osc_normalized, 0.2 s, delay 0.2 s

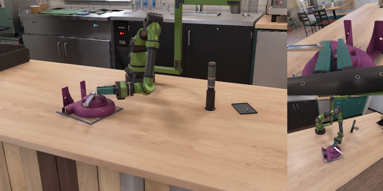R 439 13 96, 54 -84 1, -84 -54 0, 13. Camera 1647 825 614, -84 -41 -36, -43 90 -2

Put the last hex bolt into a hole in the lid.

[-0.002, 0.004, 0.028, 0.000, 0.000, 0.000, 0.72]
